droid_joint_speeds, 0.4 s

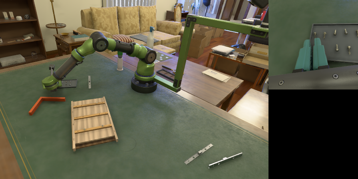R joints 10 64 -13 71 -77 77 -75, 446 -338 787, -28 -82 -50, -94 33 0, 8. Camera 721 629 1331, -60 -60 -53, -73 69 5

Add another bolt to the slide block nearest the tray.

[-0.02, -0.07, -0.01, 0.22, -0.09, -0.23, 0.19, 0.90]
